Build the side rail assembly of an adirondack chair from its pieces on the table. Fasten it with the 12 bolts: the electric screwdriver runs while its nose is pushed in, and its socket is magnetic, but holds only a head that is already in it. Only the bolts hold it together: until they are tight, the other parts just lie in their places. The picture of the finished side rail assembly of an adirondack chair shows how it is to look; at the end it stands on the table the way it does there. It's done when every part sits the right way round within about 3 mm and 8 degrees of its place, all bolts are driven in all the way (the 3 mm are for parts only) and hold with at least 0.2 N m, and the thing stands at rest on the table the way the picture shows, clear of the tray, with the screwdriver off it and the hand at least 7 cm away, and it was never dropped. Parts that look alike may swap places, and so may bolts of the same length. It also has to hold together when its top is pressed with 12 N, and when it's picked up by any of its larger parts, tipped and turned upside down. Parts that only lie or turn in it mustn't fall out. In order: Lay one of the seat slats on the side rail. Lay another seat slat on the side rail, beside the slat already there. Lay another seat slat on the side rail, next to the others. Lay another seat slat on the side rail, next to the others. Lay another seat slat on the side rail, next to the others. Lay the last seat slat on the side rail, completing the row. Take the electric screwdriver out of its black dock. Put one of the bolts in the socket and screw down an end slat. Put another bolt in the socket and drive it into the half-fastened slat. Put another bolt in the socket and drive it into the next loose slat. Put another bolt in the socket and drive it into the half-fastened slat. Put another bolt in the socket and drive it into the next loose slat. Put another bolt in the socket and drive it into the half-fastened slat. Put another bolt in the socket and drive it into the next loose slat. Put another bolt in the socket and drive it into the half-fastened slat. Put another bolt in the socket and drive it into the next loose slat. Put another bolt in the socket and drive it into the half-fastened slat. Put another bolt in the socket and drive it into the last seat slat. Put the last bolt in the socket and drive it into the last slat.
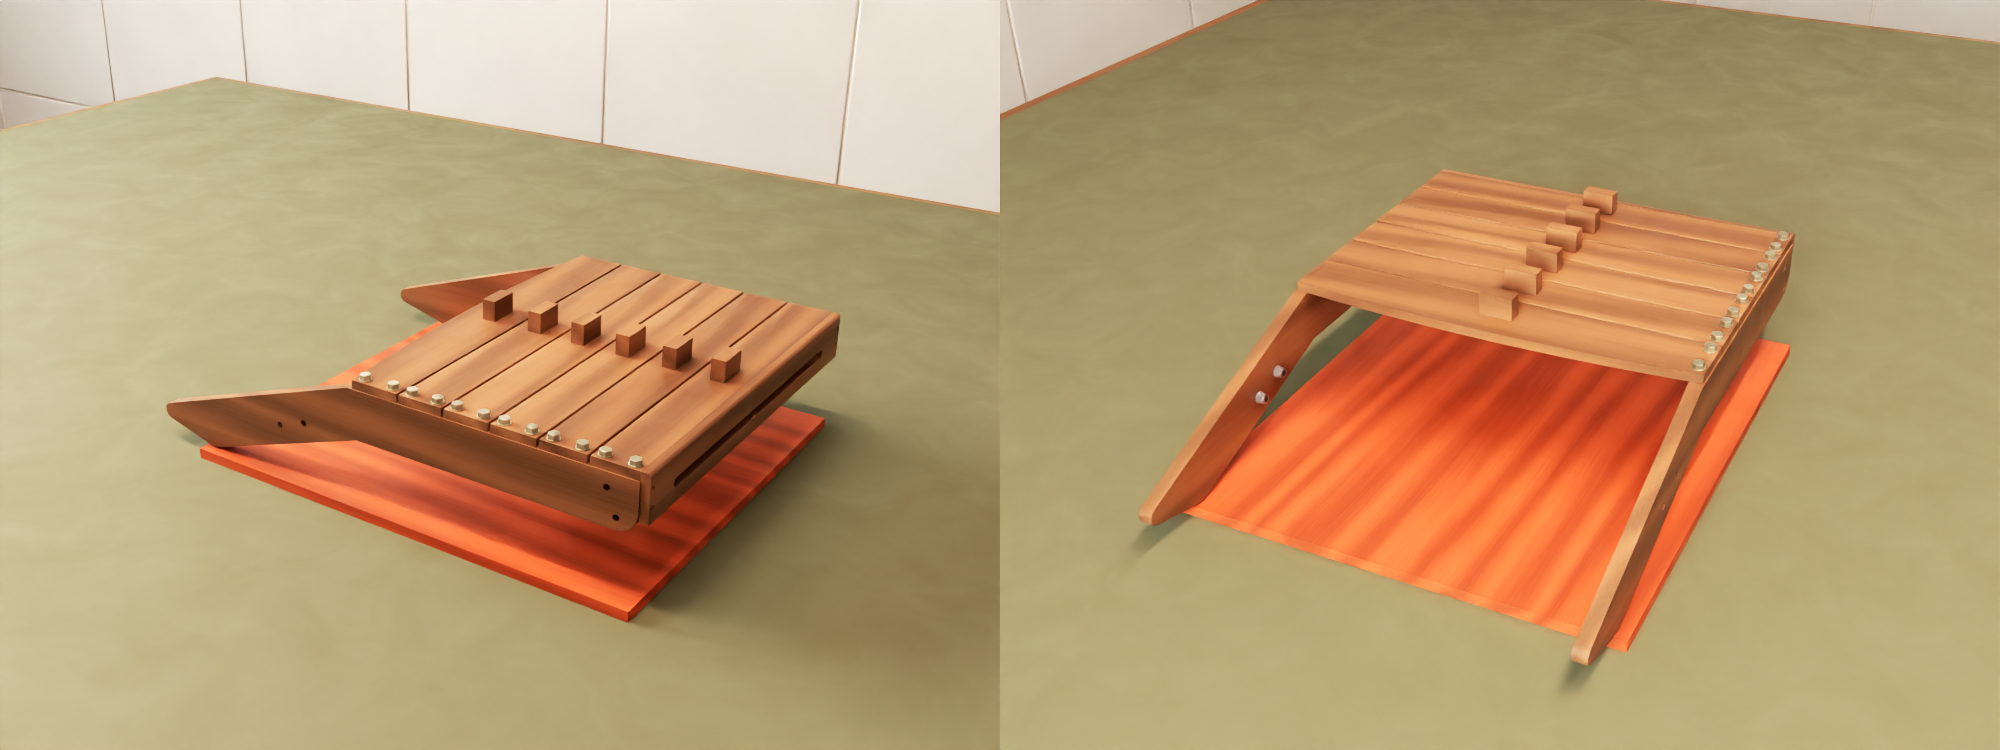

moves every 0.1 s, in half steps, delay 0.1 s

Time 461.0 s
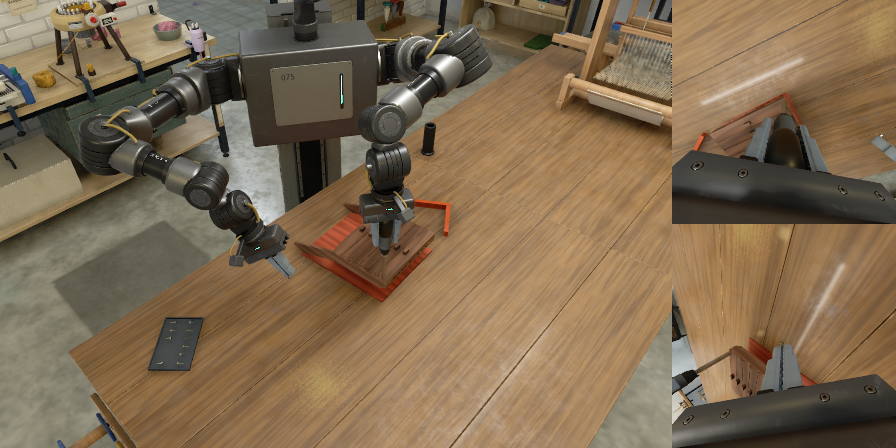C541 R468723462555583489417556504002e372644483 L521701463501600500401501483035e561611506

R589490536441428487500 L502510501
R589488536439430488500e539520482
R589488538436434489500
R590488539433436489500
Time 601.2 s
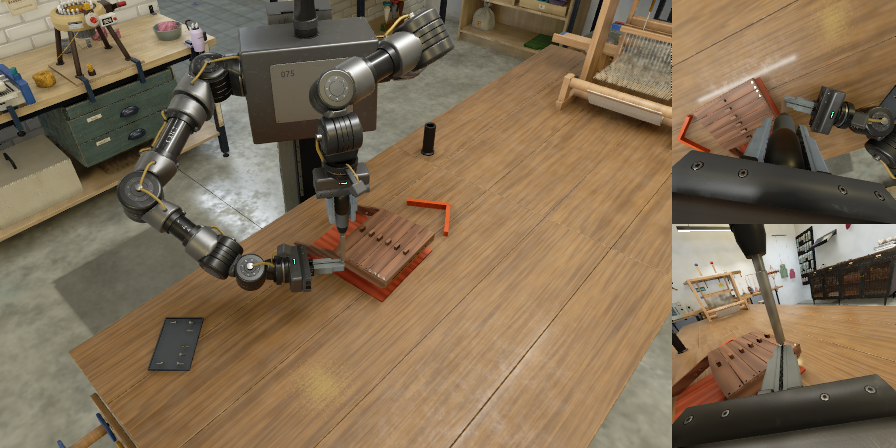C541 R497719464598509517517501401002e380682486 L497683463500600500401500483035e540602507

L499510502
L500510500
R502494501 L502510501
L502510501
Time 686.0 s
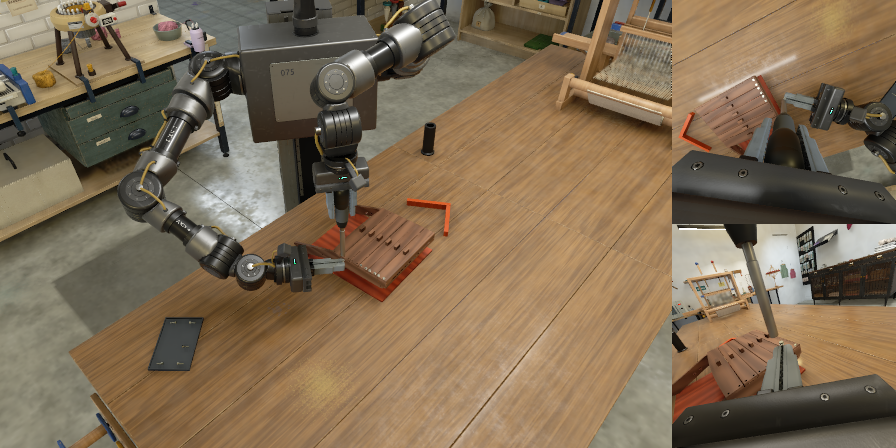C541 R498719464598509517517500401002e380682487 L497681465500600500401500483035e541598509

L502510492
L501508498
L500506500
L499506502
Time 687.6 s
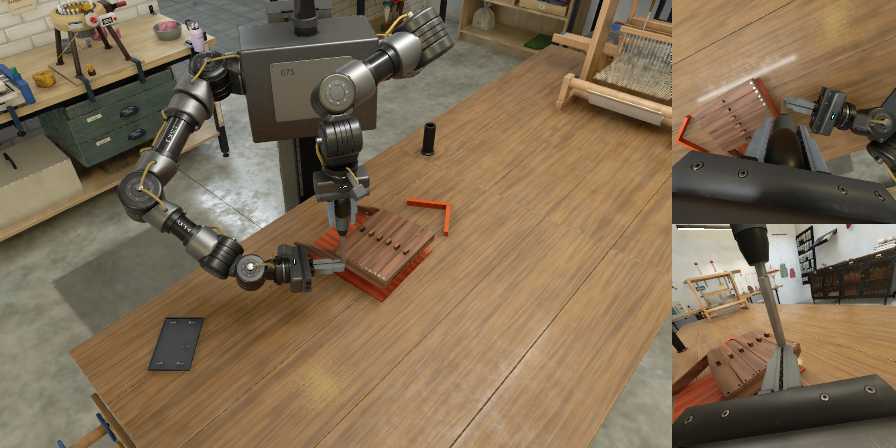C541 R498719464598509517517500401001e380683487 L497686463500600500401500483035e540601507

L499504502
L499500502
L500496500
L500496500
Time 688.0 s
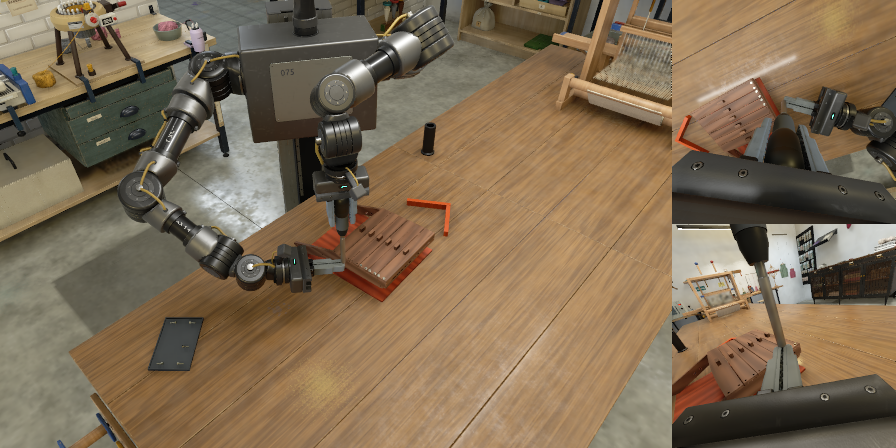C541 R497719464598509517517500401002e380683487 L497685463500600500401500483035e540601507

hold
L499500502
hold
hold
hold
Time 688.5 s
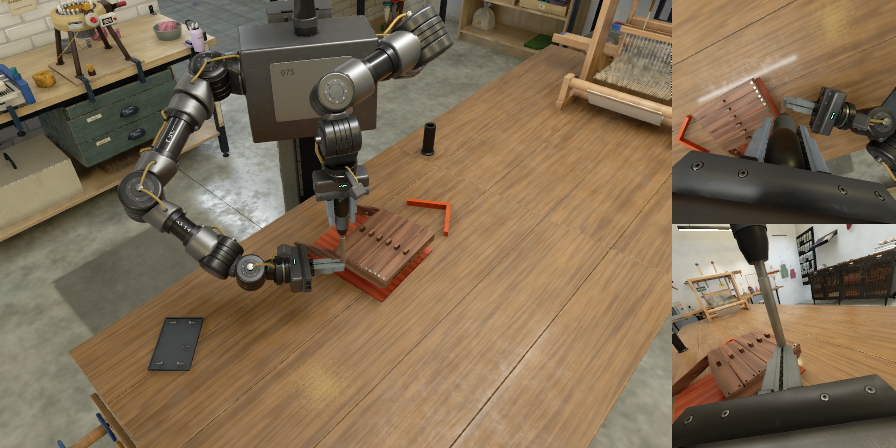C541 R498719464598508517517500401002e380683487 L497685463501600500401501483035e540601508

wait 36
R502498501500500500514
R502500501500500500508
hold
L502498501
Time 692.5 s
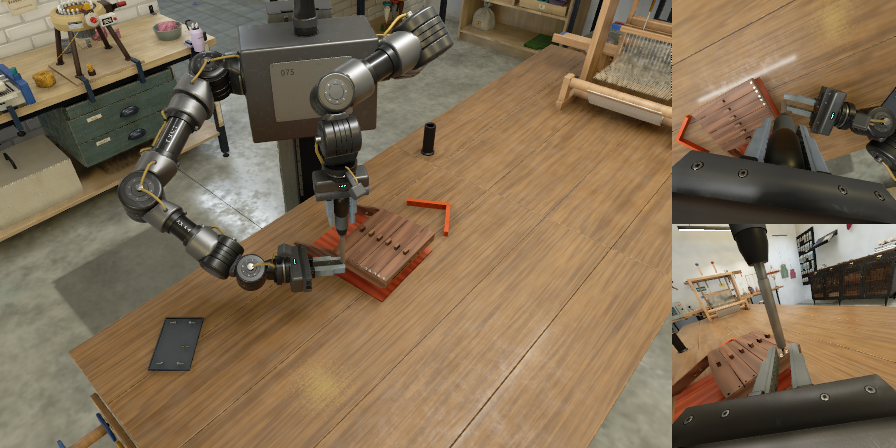C541 R498719464598508517517500401016e381683487 L497685463500600500401500483035e540601507

hold
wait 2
R496498500
R491498500
R481498497
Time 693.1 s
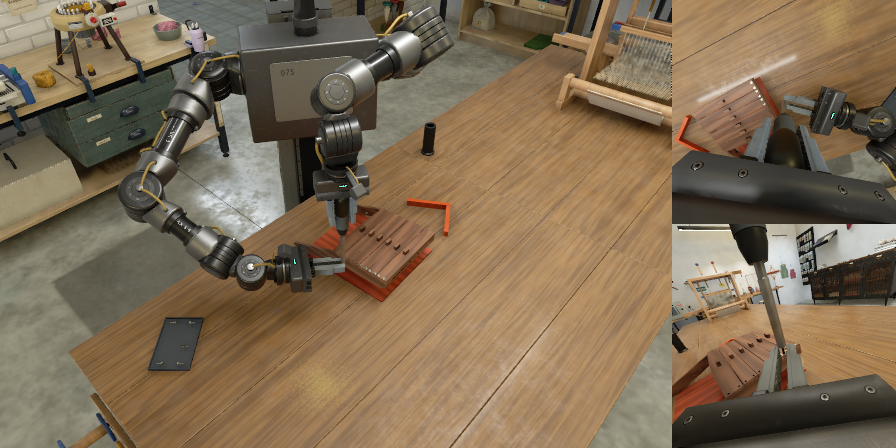C541 R498719464598508517517500401009e380683487 L497685463500600500401500483035e540601507

R472498497504502502500 L501498503
R459498492511502508500 L504500509
R450500487522504514500e466470505 L510504519
R442502481533506522500 L519512533
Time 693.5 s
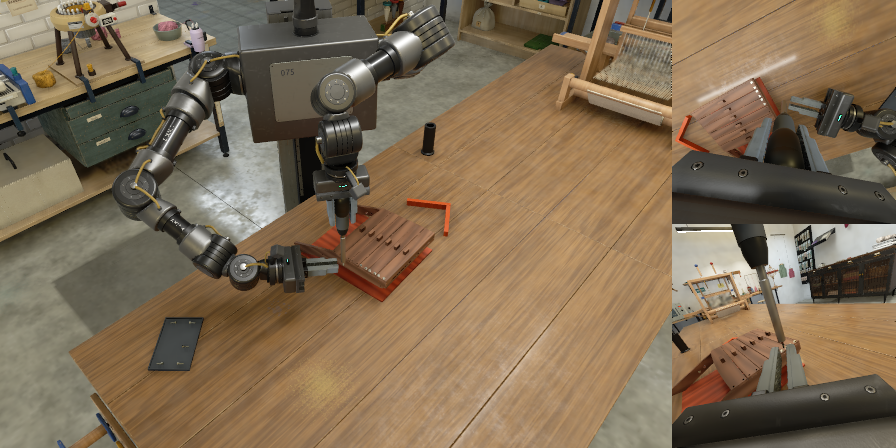C541 R493719463598510516516504401009e377681488 L497685464500600500401500483035e541601507

R438506481545510531500 L527518544
R435506477556514539500 L532522551e554500506
R434508474563520543500 L532520551
R431510472568526547500 L527516544
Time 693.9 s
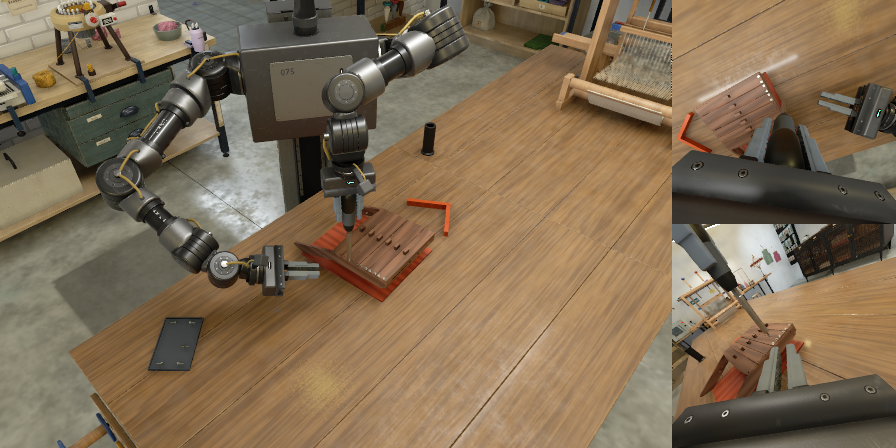C541 R481720459596523515507533406009e369673489 L502689471500600500401500483035e549601508

R432510475568530547500 L517512532
R433510473566534546500 L508506518
R430508470564538545500 L504502509
R429508471561542546500
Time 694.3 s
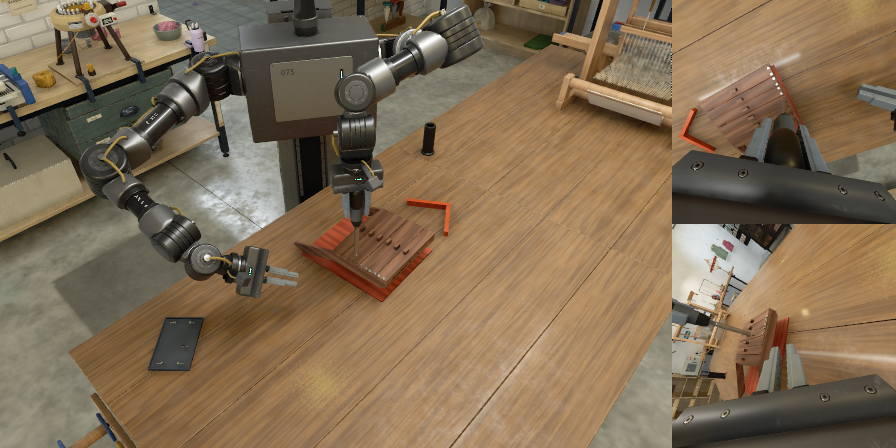C541 R468722454588545513475568431009e364665489 L506692478500600500401500483035e556601509

R430508474559546547500
R430510474557550546500
R428510473555554545500e507456490 L500498500
R431510472549556544500
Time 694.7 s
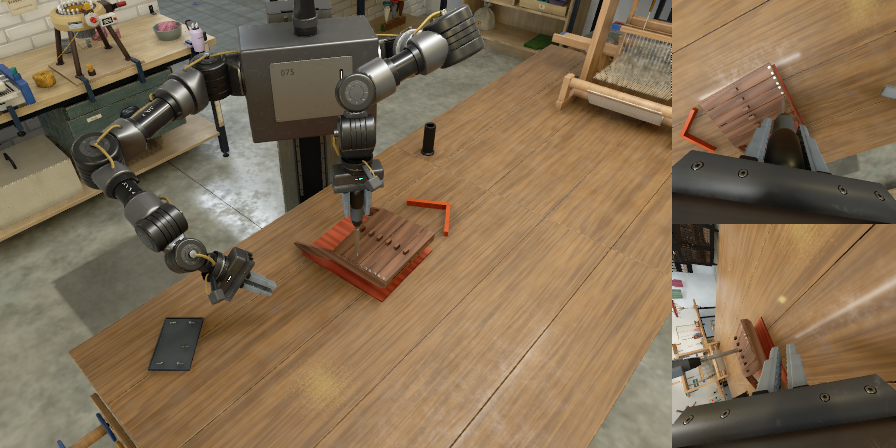C541 R454724448575565510438574474009e363657488 L506692478500600500401500483035e556601509

R429508471546560545500
R428508473542564545500
R428506473538568543500
R428506473534570543500
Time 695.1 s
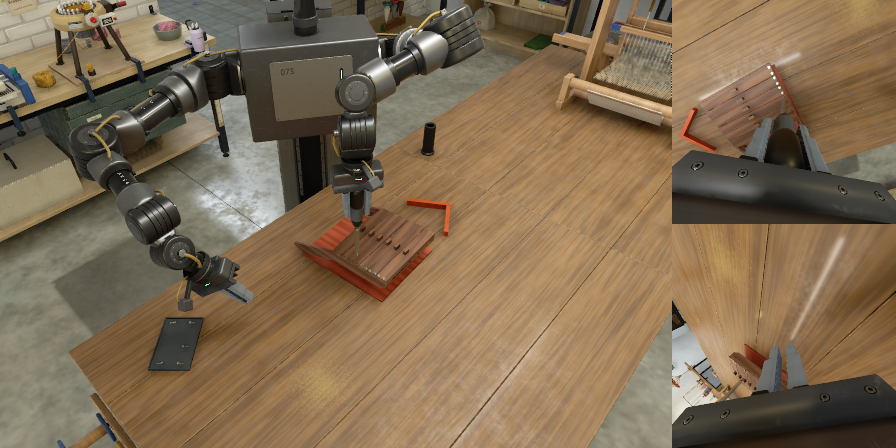C541 R441725443557582508420554524009e365650487 L506692478500600500401500483035e556601508

R428506473530572541500
R427506470528574542500
R427506470522576539500
R427506470518576539500
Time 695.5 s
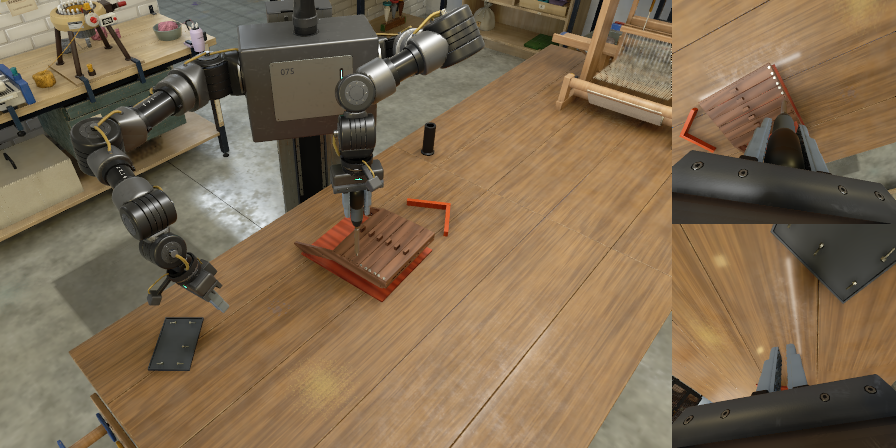C541 R426727438536593504432523569009e368646485 L506692478500600500401500483035e556601508

R426508472513578539500e530478486
R434512474508572536500e535476485 Le501498503
R442520476504564531500e535480485
R454530480500550525500
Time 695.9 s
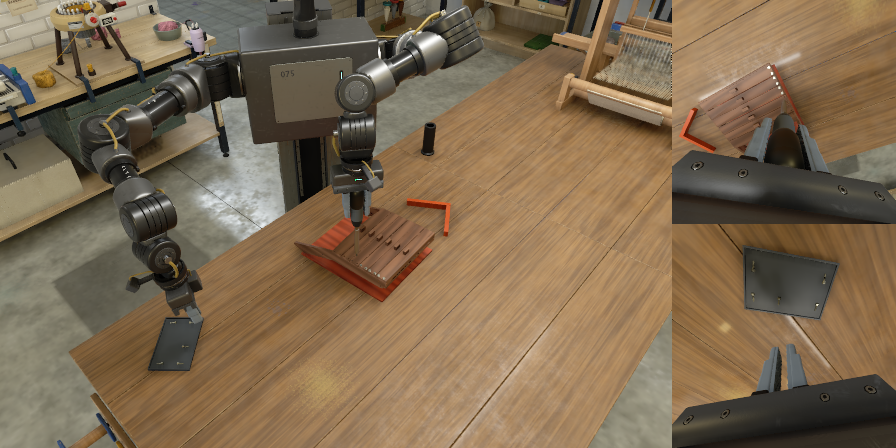C541 R413728432514599501471503596009e373643482 L506692478500600500401500483035e556602509

R464546487501538519500
R477550492501524512500
R488546496499514506500
R496536498
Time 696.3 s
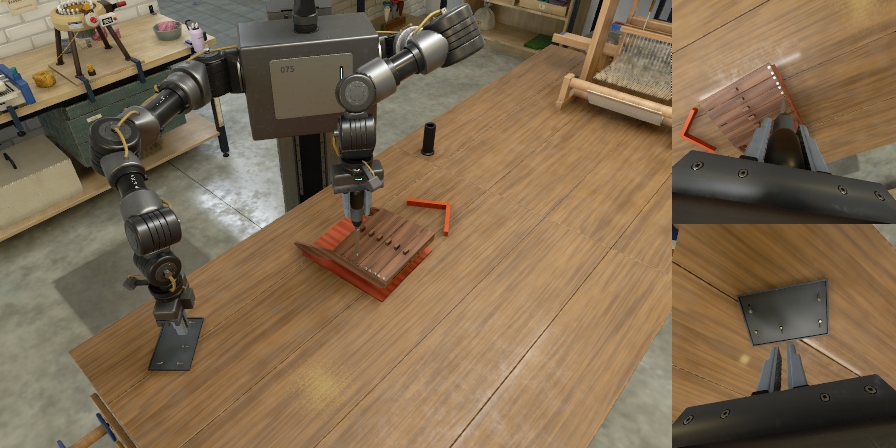C541 R405735429501600500499500600009e379645480 L506692478500600500401500483035e556601508

R500526500
R502516501
hold
R500502500
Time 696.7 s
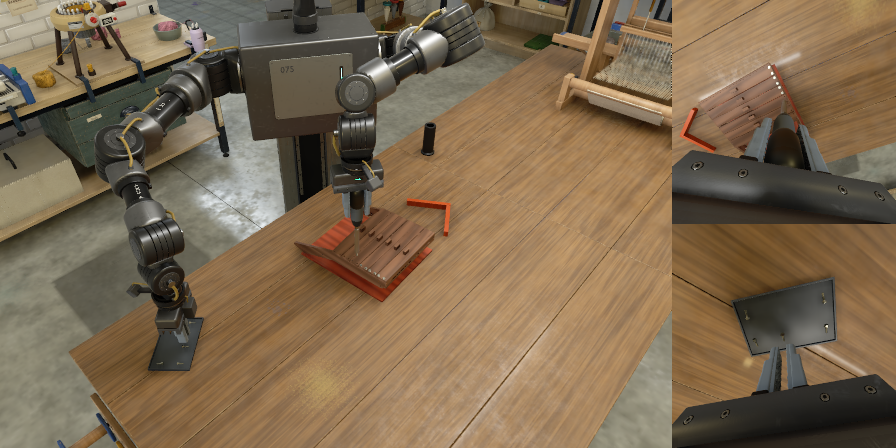C541 R405741429500600500501500600009e380649480 L506692478500600500401500483035e556600508

hold
hold
hold
hold
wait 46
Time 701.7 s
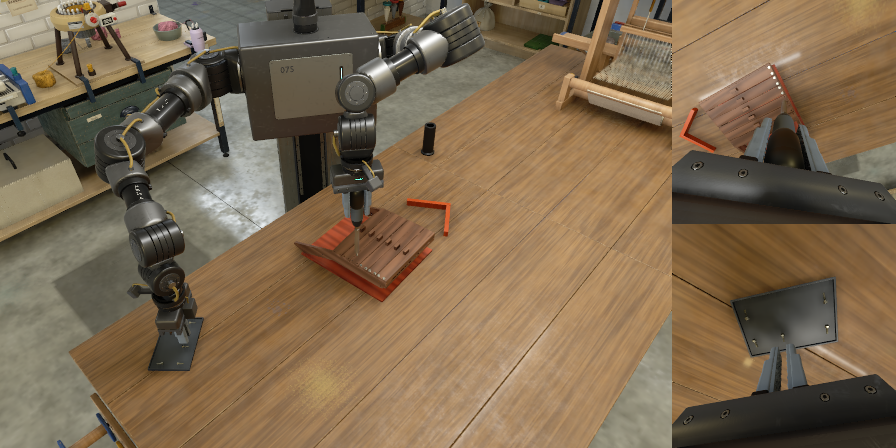C541 R405742429500600500501500600009e380649480 L506692478500600500401500483035e556600508

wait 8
R502502501 L500500500
R502508501500502500500 L500504500
R502518501500504500500 L501510498
R502528501500506500500 L502516496
R502532501500506500500 L500518496
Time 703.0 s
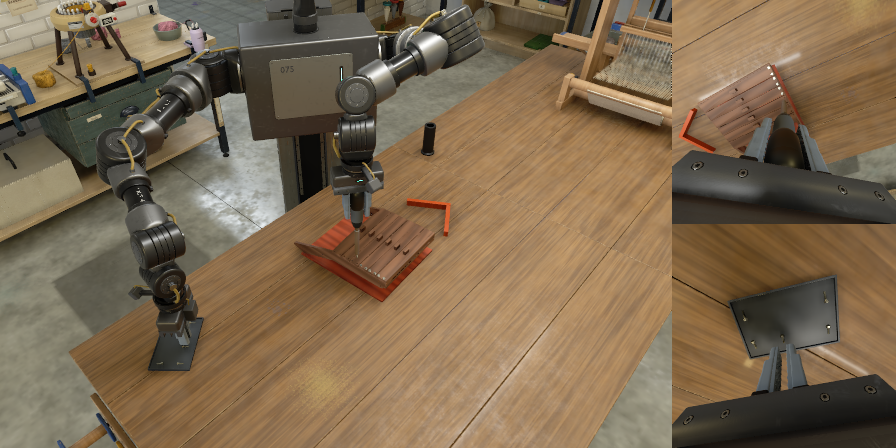C541 R405743429500600500502500600009e380650480 L506693478500600500401500483035e556601508

R502530501 L500516496
R501522498 L501510498
R500516500 L500508500
R499510502 L501506503
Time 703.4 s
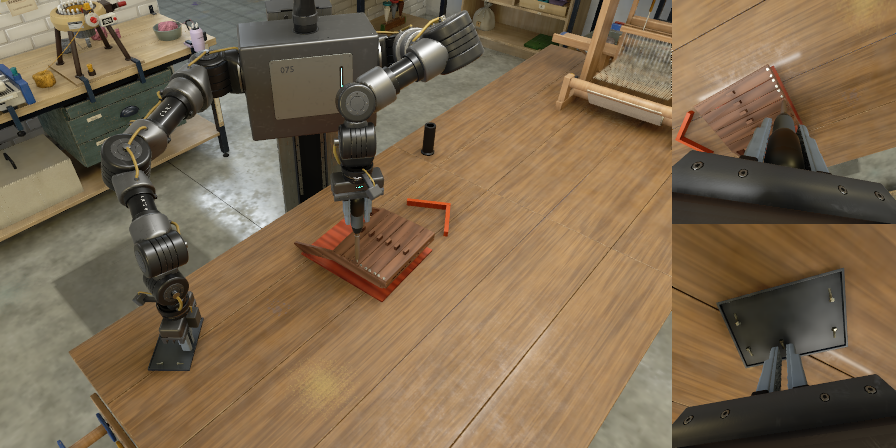C541 R405749429500600500505500600009e382654479 L506696477500600500401500483035e556603506

R499506502 L499506502
L499504502
R500502500 L500504500
L502502501
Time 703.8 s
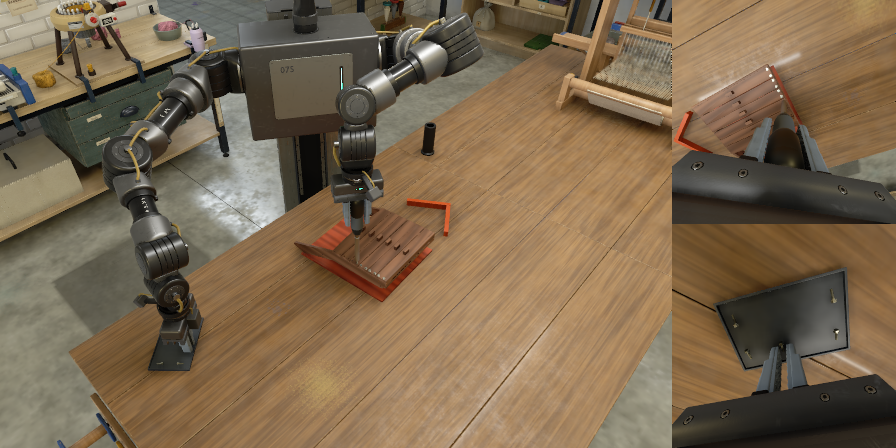C541 R405750429500600500505500600009e382655479 L506698477500600500401500483035e556604506

hold
hold
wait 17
R502500501500500500497
L500502500
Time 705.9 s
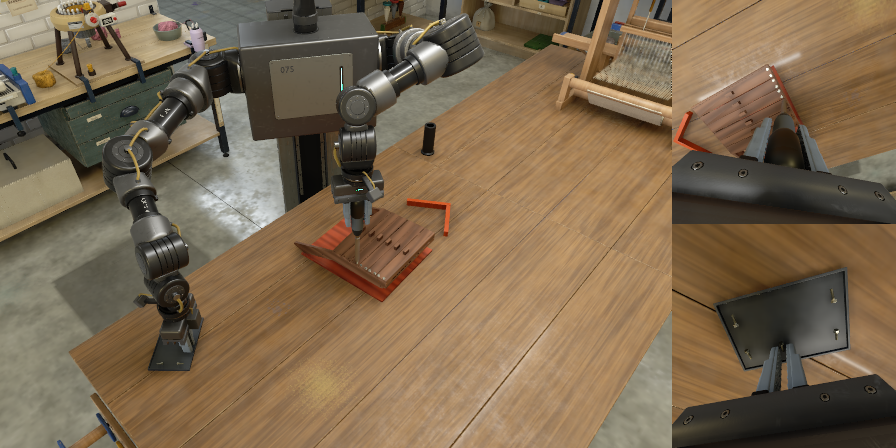C541 R405750429500600500505500600009e382655479 L506698477500600500401500483035e556605506

R500500500500500500497 L500504500
L500504500
L498502499
R500500500500500500497 L499504502
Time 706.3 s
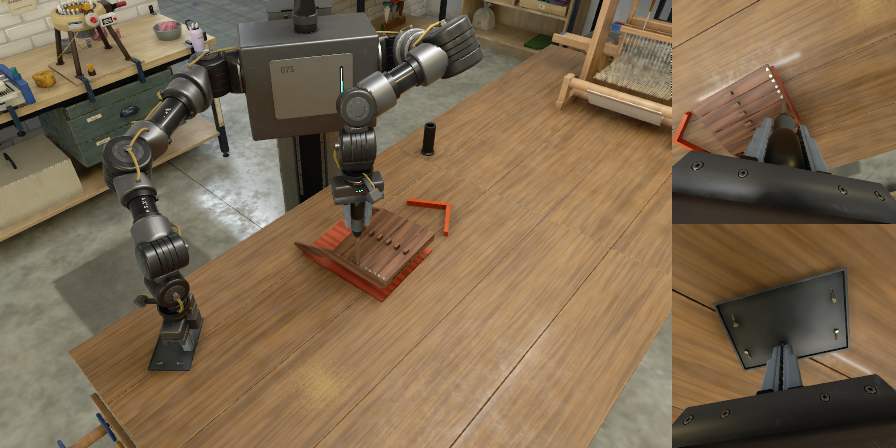C541 R405750429500600500505500600002e382655479 L506699477500600500401500483035e556605505

L499504502
hold
L500500500
hold
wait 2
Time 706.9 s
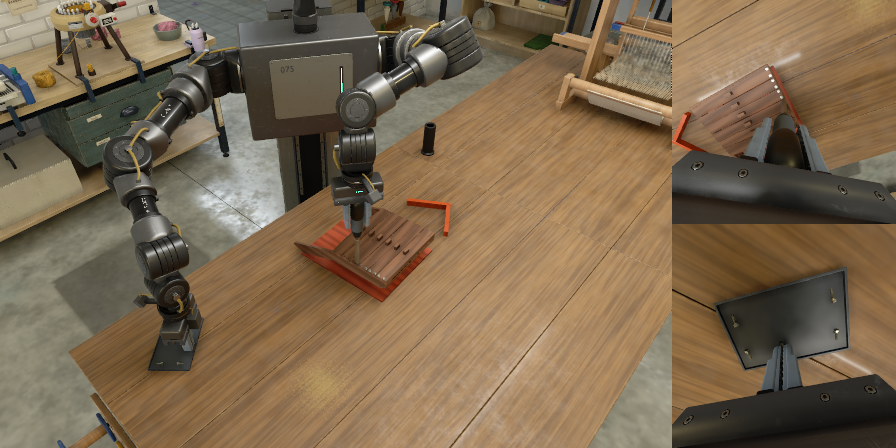C541 R405750429500600500505500600002e382655479 L506699477500600500401500483035e555606505

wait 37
R500494500 L500504500
R502488501 L500506500
R505470503 L500510500
R510454507 L500512500
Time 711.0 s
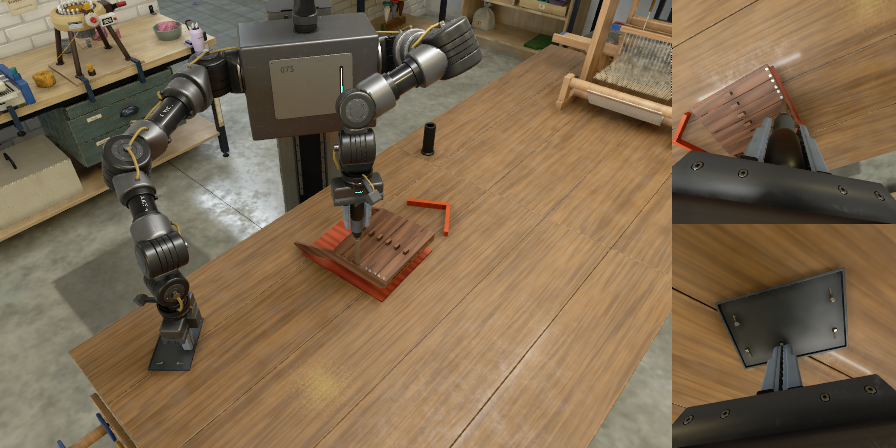C541 R405749429500600500505500600002e382654479 L506700477500600500401500483035e555606505

R518434512501496498500
R528422519501490498500e482442504
R541424529501476494500e480434508 Le501504498
R550436538501460489500 L502508501
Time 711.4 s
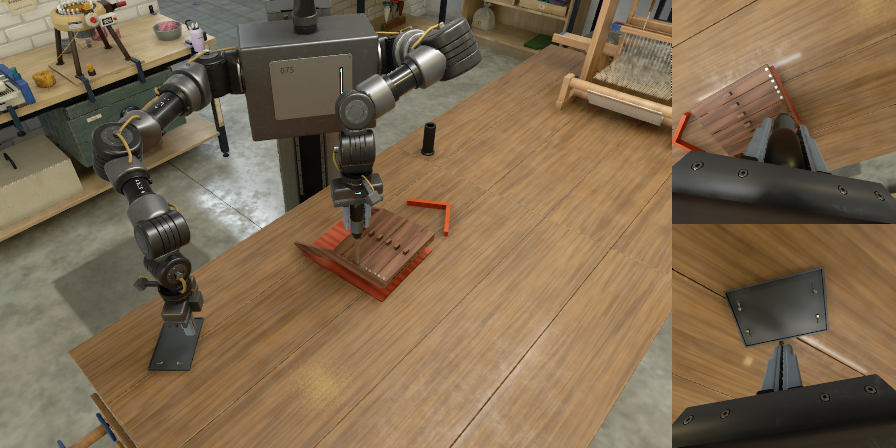C541 R410737432501600499500501600002e379647480 L506700477501600500401501483035e555607505

R564454545500440482500
R573476550499424477500
R577486555493414474500 L500508500
R581490557490410472500
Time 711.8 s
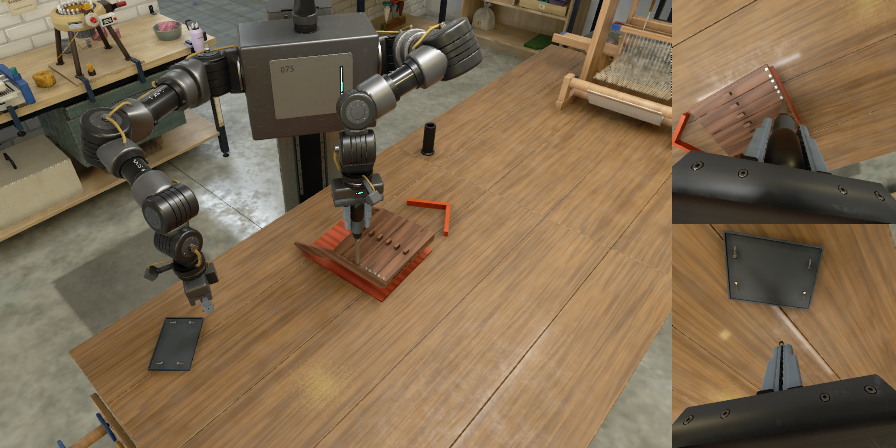C541 R422729441512599501461504592002e375640482 L506700477500600500401500483035e556607505

R581490557486408470500
R581490557482410470500 L500508500
R581490557478410468500
R581490557476414469500 L500510500
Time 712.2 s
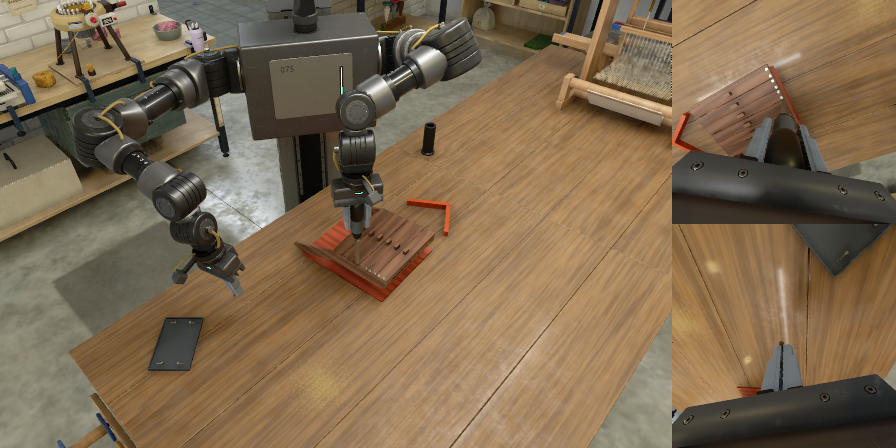C541 R437726452529596503418523552002e370640484 L506701477500600500401500483035e555607505

R581490557471414469500
R582488555468416467500
R580488554463418467500e494512503
R577488555461420466500 Le501504498
